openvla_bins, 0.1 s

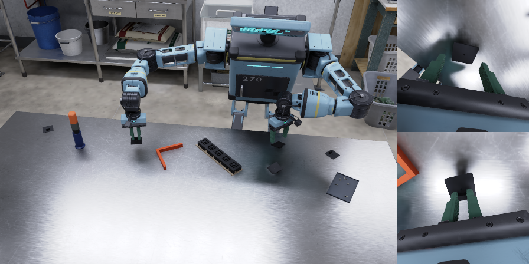R -294 23 1719, 0 79 61, -99 7 -10, 17. L 383 27 1738, 0 79 61, -85 32 -41, 68. Base. Camera 1133, 0 -79 -61

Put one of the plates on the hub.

145 123 123 129 137 136 0 128 128 128 128 128 128 157 128 128 128
